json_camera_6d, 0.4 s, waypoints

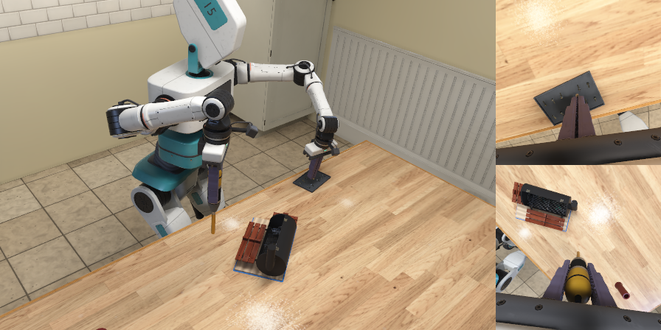R -87 75 1214, -7 84 54, -13 53 -84, 36. L 259 40 1867, -15 74 66, -84 26 -48, 2. Base. Camera 1094, 6 -83 -55
{"right": {"position": [-0.087, 0.075, 1.214], "rotation": [0.989, 0.130, -0.071, -0.130, 0.531, -0.837], "gripper": 0.036}, "left": {"position": [0.259, 0.040, 1.867], "rotation": [0.525, 0.625, -0.578, -0.838, 0.260, -0.480], "gripper": 0.002}, "base": [0.000, 0.000, 0.000]}

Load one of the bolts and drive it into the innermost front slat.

{"right": {"position": [-0.046, 0.040, 1.291], "rotation": [0.975, 0.169, -0.143, -0.212, 0.528, -0.822], "gripper": 0.026}, "left": {"position": [0.243, 0.038, 1.846], "rotation": [0.262, 0.653, -0.711, -0.960, 0.105, -0.258], "gripper": 0.000}, "base": [0.000, 0.000, 0.000]}
